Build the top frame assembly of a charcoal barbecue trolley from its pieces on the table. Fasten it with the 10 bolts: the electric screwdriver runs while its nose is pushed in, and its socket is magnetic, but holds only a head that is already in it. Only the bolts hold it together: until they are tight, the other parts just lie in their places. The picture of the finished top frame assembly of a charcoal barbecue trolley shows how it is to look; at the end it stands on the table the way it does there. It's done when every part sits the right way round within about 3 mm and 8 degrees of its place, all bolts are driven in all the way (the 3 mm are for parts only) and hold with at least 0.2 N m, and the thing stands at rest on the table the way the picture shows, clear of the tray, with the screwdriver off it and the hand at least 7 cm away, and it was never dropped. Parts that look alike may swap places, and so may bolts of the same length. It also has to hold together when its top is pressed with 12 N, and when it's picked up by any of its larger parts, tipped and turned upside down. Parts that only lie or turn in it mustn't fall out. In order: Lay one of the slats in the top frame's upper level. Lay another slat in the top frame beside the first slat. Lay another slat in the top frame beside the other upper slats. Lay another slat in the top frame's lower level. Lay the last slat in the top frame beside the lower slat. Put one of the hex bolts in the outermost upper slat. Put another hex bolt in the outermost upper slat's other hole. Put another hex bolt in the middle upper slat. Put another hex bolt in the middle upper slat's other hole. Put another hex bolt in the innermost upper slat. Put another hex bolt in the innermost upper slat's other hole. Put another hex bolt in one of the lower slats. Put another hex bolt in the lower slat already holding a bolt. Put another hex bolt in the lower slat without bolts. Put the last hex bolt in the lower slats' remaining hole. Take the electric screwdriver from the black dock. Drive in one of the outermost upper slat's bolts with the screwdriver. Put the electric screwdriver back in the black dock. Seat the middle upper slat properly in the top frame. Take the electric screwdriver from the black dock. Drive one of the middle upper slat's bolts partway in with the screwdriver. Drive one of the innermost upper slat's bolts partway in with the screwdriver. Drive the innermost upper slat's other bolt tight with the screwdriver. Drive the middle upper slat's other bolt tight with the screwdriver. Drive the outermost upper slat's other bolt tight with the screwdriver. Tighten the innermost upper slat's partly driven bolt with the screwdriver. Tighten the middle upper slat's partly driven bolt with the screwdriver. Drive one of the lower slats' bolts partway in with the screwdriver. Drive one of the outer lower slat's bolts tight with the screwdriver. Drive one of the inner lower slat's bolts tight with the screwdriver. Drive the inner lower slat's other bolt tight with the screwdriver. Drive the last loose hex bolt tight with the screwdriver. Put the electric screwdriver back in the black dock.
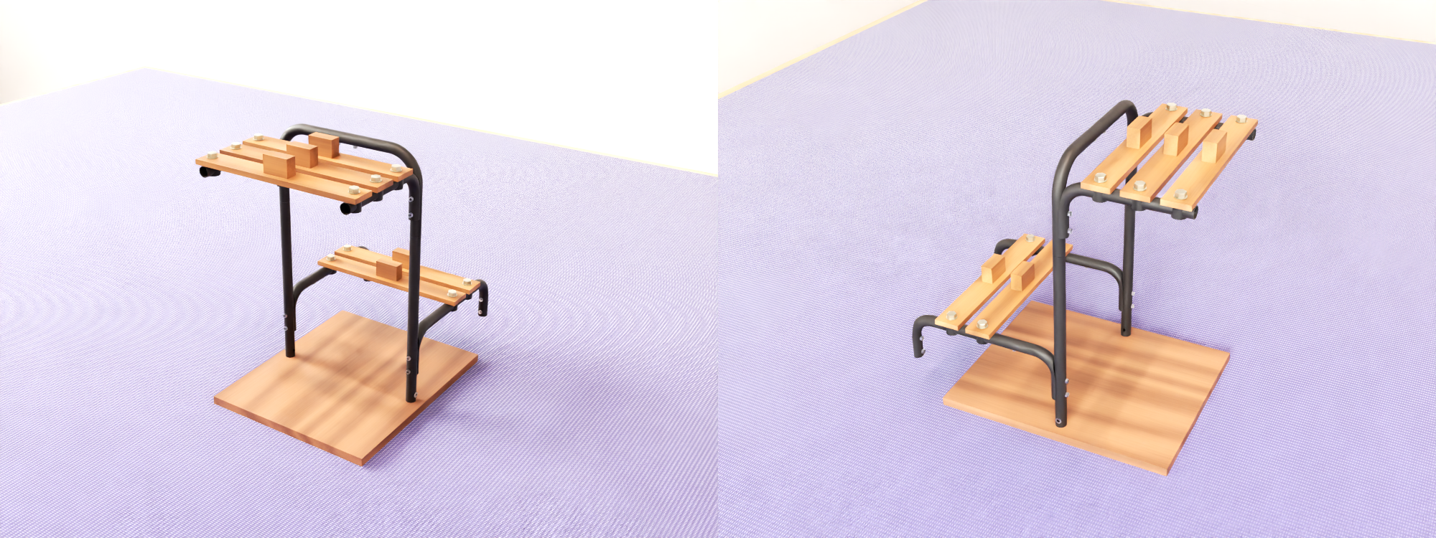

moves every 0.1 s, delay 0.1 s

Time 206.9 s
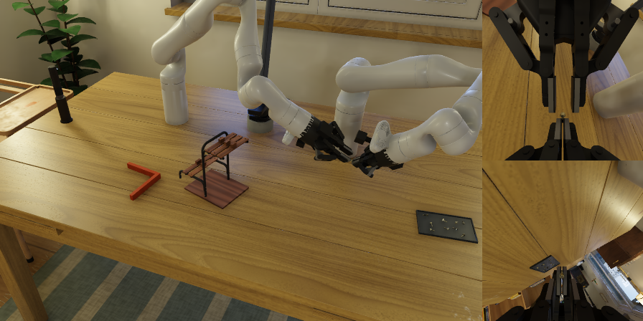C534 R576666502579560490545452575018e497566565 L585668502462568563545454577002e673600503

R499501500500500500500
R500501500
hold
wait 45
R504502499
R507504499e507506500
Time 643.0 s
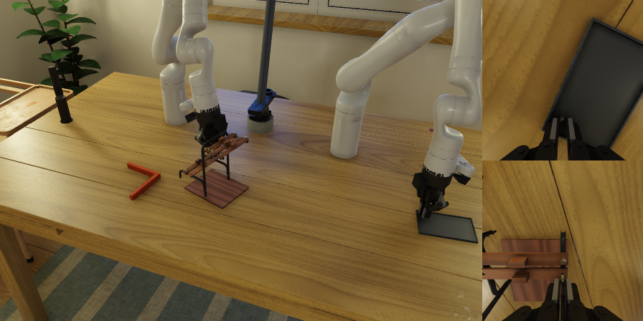C534 R481679527511599489567501575006e468538584 L632695473499600498513499401010e645552517

R500503500 L500493500500501500500
R500503500 L501492500500506500500
L500496501500511500500
L500499501500514500500
L499500501500515500500
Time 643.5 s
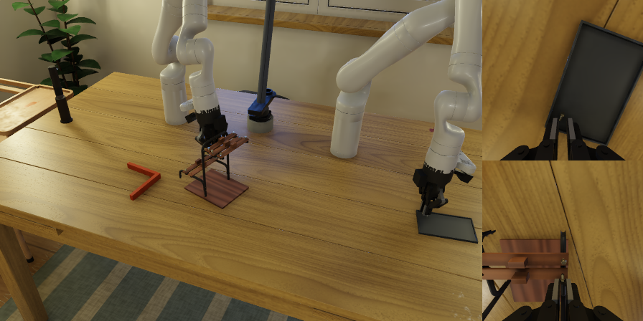C534 R481680527511599489567501575006e468538583 L632693474499600499502499400010e646551520

L500500501500516500500
L499500502500516500500
L500500502500513500500
L499500500500510500500
L500500500500506500500
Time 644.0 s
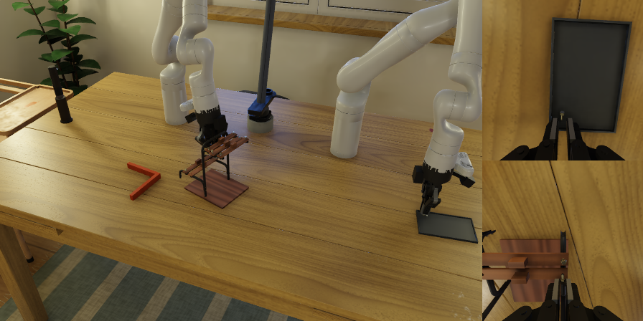C534 R481680527511599489567501575006e468538583 L631693474499600499475499403010e649553522

hold
hold
hold
hold
hold
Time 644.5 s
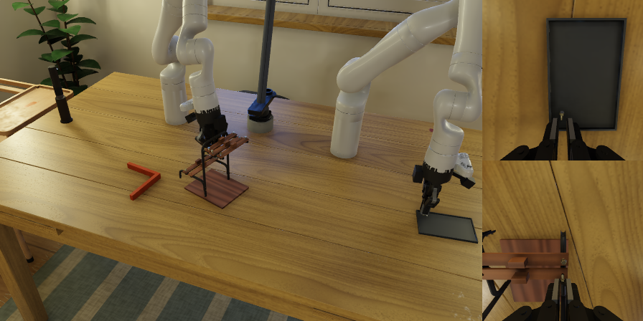C534 R481680527511599489567501575006e468538583 L631693474499600499472498404010e650553522

hold
hold
hold
hold
hold
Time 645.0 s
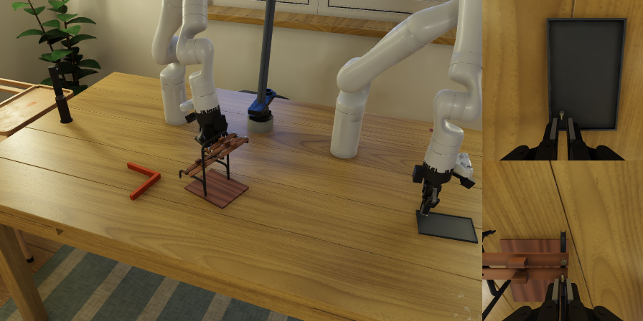C534 R481680527511599489567501575006e468538583 L631693474499600499472498404010e650553522

hold
hold
hold
hold
hold
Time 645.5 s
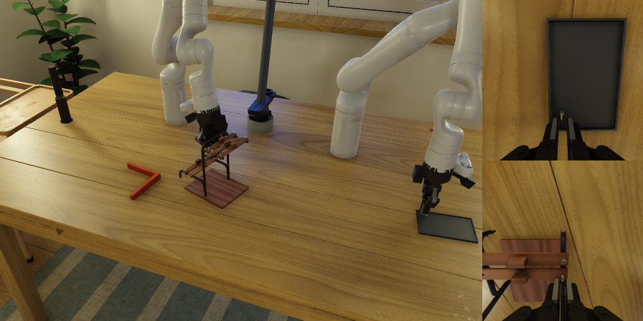C534 R481680527511599489567501575006e468538583 L631693474499600499472498404010e650553522

hold
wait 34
L501501500
R500500500 L503503500
R500499500 L505505499
R500498500501500501500 L505505498
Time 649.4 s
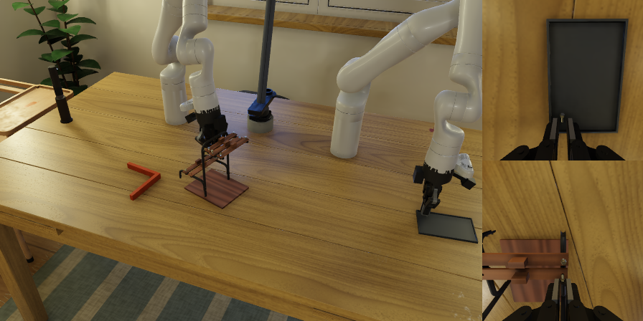C534 R481680527511599489567501575006e468538583 L632694474499600499472499404010e650554522

R500498500502500502500 L503504497
R500500500 L501502497
L499501496
L499500496
L499499496
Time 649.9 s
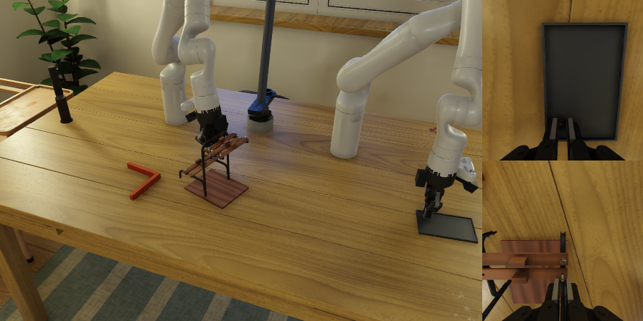C534 R481680527509599491567501575006e470539583 L633695472499600499472498404010e652556520

L499498497
L499497498
L499494498
L500494499
L500497500
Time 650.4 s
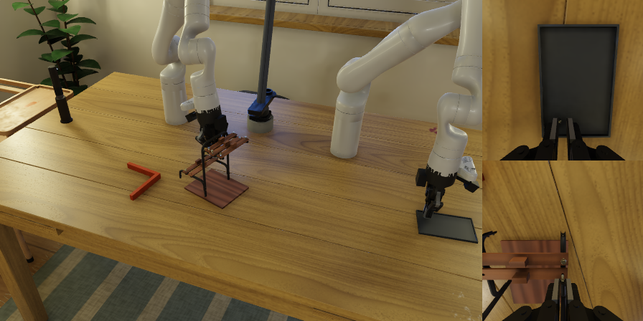C534 R481680527509599491567501575006e470539583 L632693470499600499472498404010e651555520

hold
hold
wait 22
R500502500 L500500500500503500500
R500503500 L500500501500506500500
R500503500 L499501502500510500500
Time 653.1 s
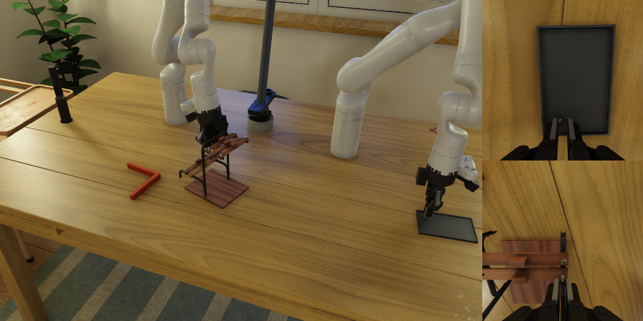C534 R481680527509599491567501575006e470539583 L632693471499600499470498405010e651555521

L498501503500513500500
L498500503500514500500
L498500503500514500500
L499500503500514500500
L498500503500514500500
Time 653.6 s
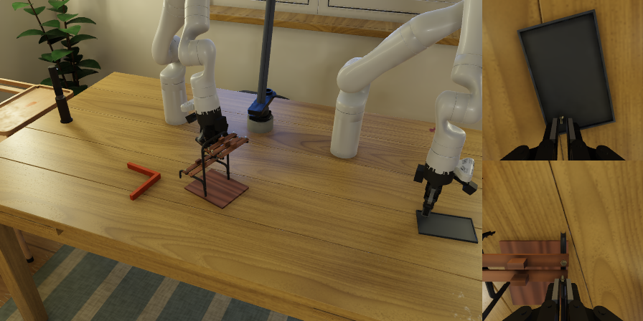C534 R481681527509599491567501575006e470539583 L630693472499600499447499415010e654556522

L499500502500512500500e501501501
L499500502500509500500
L500500501500505500500
hold
hold
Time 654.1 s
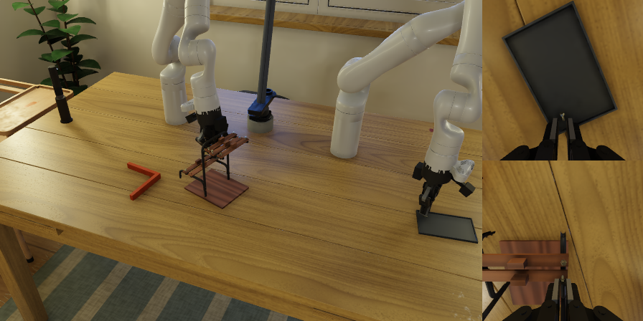C534 R481680527509599491567501575006e470539583 L630693473499600499434499425010e655557523

hold
hold
hold
hold
hold
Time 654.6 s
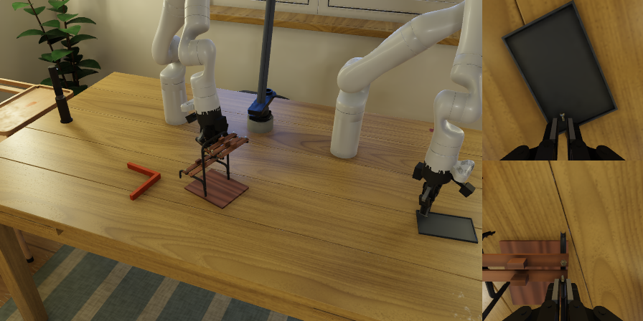C534 R481680527509599491567501575006e470539583 L630693473499600499434499425010e655557523

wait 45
L500500500500498500500
R499500501 L501500499500495500500
R499500502 L502500498500492500500
L503501498500490500500
L503501498500489500500
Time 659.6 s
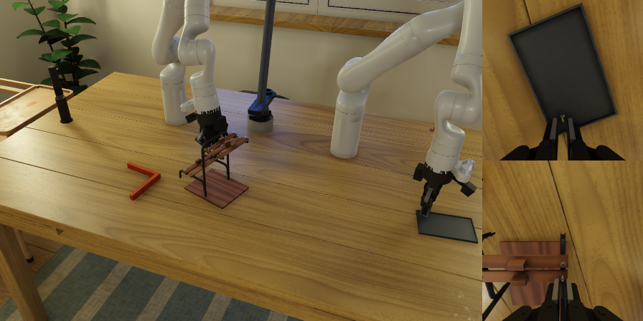C534 R481680527509599491567501575006e470539583 L630693472499600499441499420010e655557523

L503501498500489500500
L502501498500491500500
L501504499
L500506499
L500506500
